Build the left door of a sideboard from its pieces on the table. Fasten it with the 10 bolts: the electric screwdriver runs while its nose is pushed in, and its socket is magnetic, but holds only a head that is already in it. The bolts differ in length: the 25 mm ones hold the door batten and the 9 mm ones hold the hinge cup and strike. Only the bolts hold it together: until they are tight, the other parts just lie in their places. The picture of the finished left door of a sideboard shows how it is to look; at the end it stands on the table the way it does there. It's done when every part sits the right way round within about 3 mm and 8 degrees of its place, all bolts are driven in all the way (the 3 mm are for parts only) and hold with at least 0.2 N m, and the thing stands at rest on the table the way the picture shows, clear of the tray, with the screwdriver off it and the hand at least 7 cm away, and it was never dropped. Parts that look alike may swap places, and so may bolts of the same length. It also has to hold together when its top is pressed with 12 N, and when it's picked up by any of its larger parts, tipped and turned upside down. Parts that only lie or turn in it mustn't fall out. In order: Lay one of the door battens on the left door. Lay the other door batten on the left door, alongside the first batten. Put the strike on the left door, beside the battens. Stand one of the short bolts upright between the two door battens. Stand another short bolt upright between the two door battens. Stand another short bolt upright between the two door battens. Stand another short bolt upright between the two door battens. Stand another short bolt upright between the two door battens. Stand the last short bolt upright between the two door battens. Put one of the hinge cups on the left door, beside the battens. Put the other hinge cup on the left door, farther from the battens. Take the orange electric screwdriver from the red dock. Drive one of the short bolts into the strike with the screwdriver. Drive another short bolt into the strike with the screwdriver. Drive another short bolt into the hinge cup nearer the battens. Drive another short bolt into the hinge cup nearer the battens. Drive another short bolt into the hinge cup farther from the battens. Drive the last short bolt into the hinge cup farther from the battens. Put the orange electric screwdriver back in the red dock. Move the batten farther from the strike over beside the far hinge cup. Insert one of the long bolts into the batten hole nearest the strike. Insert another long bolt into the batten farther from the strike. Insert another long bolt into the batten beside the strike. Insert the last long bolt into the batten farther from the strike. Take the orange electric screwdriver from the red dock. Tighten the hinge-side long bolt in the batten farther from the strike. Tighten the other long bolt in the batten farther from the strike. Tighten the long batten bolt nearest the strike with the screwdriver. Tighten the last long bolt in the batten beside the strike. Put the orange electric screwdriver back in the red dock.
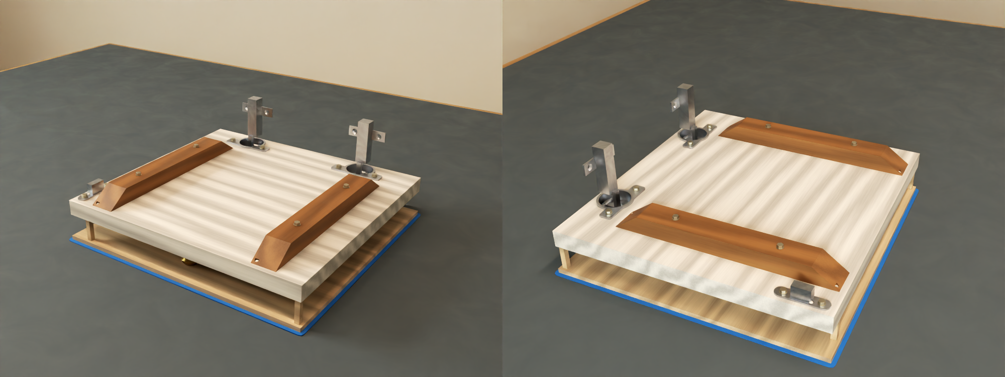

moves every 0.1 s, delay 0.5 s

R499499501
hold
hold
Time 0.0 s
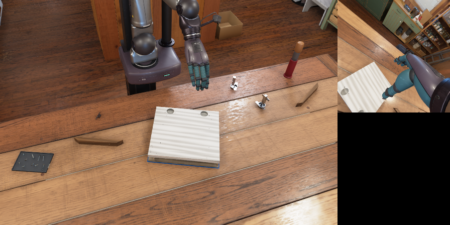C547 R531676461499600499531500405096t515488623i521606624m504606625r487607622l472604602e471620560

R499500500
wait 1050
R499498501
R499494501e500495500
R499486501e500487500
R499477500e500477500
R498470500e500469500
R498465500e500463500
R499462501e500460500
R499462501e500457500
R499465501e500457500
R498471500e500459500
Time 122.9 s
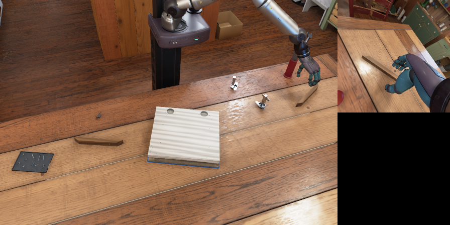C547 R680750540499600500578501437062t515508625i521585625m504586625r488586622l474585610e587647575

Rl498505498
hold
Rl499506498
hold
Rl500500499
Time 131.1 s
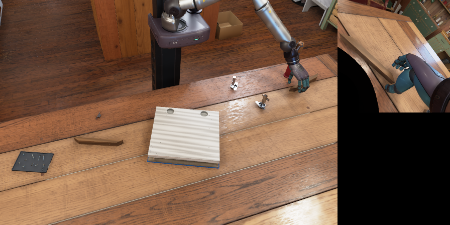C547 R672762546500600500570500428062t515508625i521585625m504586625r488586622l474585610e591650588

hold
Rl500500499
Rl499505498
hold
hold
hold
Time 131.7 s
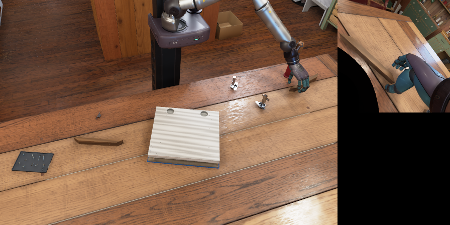C547 R672762546500600500570500428062t515508625i521585625m504586625r488586622l473583611e591650588

hold
Rl500500499
hold
Rl499505498
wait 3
Rl500500499
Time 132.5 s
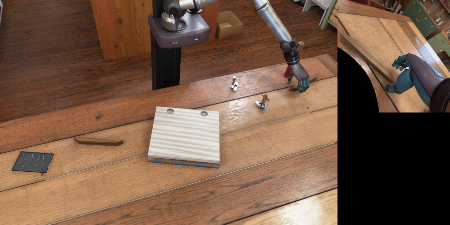C547 R672762546500600500570500428062t515508625i521585625m504586625r488586622l474582611e591650588

hold
hold
Rl499506498
Rl498507498
hold
hold
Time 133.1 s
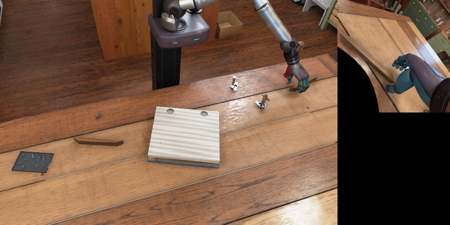C547 R672762546500600500570500429062t515508625i521585625m504586625r488586622l474582611e591650588

hold
Rl500500499
hold
hold
Rl499506498
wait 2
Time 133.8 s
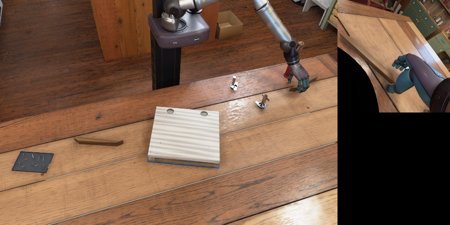C547 R672762546500600500570500428062t515508625i521585625m504586625r488586622l474582611e591650588

hold
hold
hold
hold
hold
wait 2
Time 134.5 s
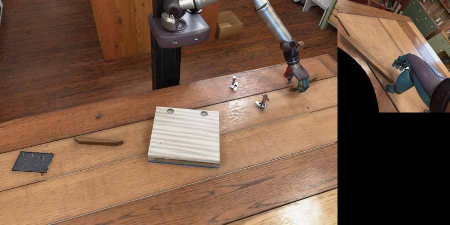C547 R672762546500600500570500429062t515508625i521585625m504586625r488586622l474584611e591650588

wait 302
R499497499
R501494496
R504492492t500503500i500499500m500499500r500499500
R507493488t500508500i500496500m500498500
R510494485t501515499i500492500m500496500r500498500l499502499
R511494481t501523497i500487499m500492499l499502499
R510494484501501497500t500496500i500501500m500499500r500498500l499502499
R506496491504502494500l499503498
R502497500507502489500t499487501i500506500m500502500r500497500l499502499
R499497505510503486500r500498500l499502498
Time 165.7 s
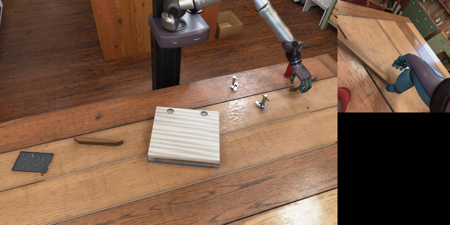C547 R675760541500600500570500428048t516518624i521580626m504583625r488585622l474583611e590650584

R498498508511504484500t500501500i500498500m500498500r500497500l499501499
R498498508512504483500t500501500l499500499
R497499510512504483500t500504500i500498500m500499500r500497500l500498499
R495500513511504484500t501513498i500494499m500497499l500498499
R493501516510504486500t501522496i500489499m500495499r500497500l500498499
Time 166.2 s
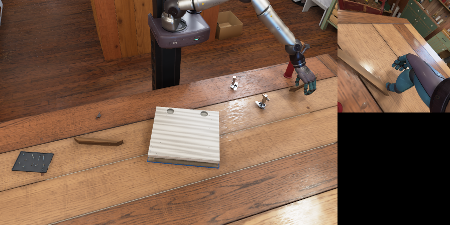C547 R678758539510599507568498427053t515513624i521581625m504582625r488582622l473582611e589651579

R492501517509503488500t502530492i500484497m500491498e503499513
R492500515507503490500t499492502i500502501m500499501l500499500
R493501512506502492500m500501501
R495500508504501494500
hold
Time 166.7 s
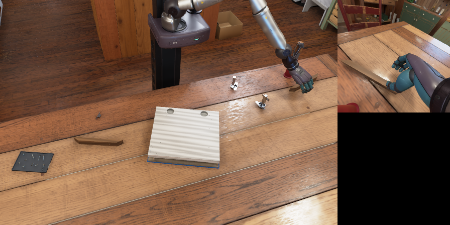C547 R678758544534591523563496422036t516525623i521574625m504578624r488579622l473580609e588648580

hold
hold
R499499501
hold
hold
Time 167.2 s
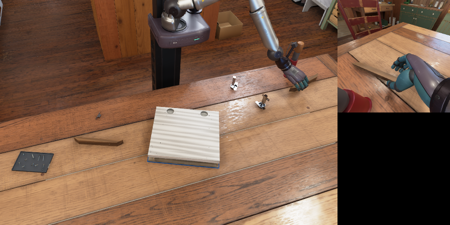C547 R676759549544585529560496420043t515518625i521576626m504576625r488577622l473579609e589648584

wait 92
R499503500
R500508500
R500512500
R500513501
R499512501
R499511501
R499507501
hold
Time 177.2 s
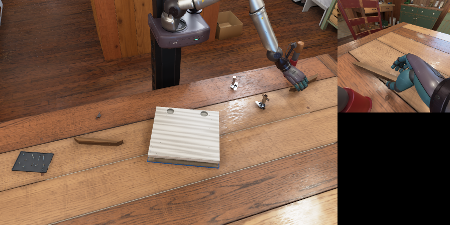C547 R676761549544585529560496420044t515518625i521576626m504576625r488577622l473579609e590650583

hold
Rt500507500i500495500m500496501r500495500l500495500
Ri500494500
Ri500494500m500495500r500495500l500495500
Rt500504499i500498499m500498499r500496500l500496500
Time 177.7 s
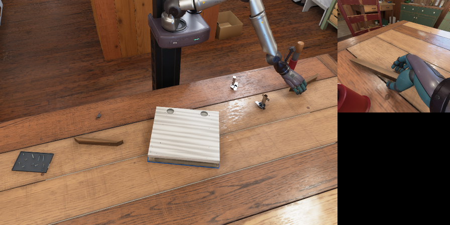C547 R676765549544585529560496420044t515518625i521576626m504576625r488577622l473579609e591653584

Rt501508498i500496499m500497499r500494500l500494500
Rt501512497i500494499m500497499
Rt501513497i500493499m500496499
hold
Rt500507498i500496499m500497500r500497500l500497500
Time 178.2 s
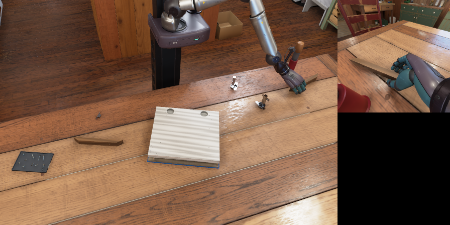C547 R676766549544585529560496420031t515525625i521570625m504571625r488571622l472573609e591653584

Ri500495499
Ri500494499m500498500r500497500l500497500
Rt501506499m500498500r500497500l500498500
Rt501507498i499493498l500498500
Rt501508498r500498499l500498500
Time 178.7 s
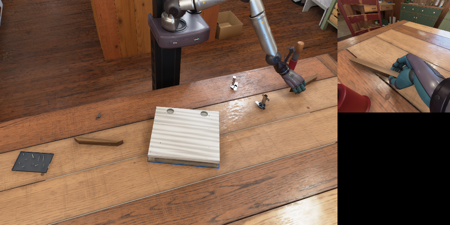C547 R676766549544585529560496420016t516536622i521565625m504567624r488566622l472568609e591653584

Rm500498499r500497499
hold
Rr500498499
Rm500499500
Rt501509497
Rr500499500
Ri500493499
hold
Rl500499500
Rm500498500
Ri500492498
Rt501509497
Rt500510497m500498499l500499500
hold
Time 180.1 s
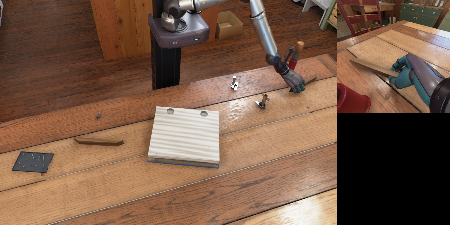C547 R676765549544585529560496420014t516535623i521564625m504564625r487563622l472562609e591653584

hold
Rt501510497
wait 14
Ri500492497
hold
hold
Ri499492498
hold
hold
R498499498
R496500491
R492500482
R490500475
R488500472
R488500471
R488500470
R488499470t500511497
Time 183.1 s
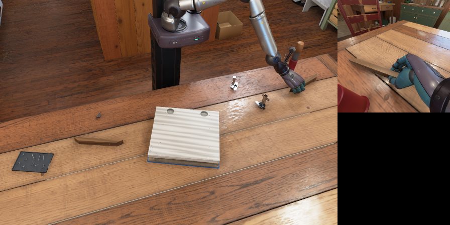C547 R676766547544585529560496420014t516535623i521564625m504564625r487563622l472561609e591653581

R487499470
R487498471
R487498472
R488499472
R488500473
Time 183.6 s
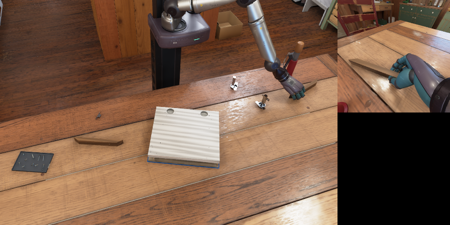C547 R671766534544585529560496420014t516535623i521564625m504564625r487563622l472561609e587653569

R489499474
R490499479
R494499487t500510497
hold
hold
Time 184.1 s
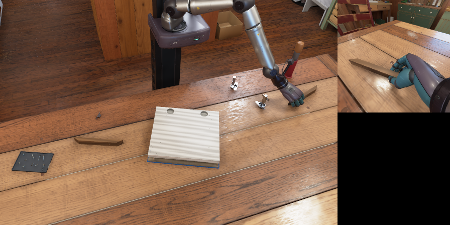C547 R666765521544585529560496420013t516536623i521564625m504564625r487563622l472561609e581654556

R499499500
hold
hold
hold
hold
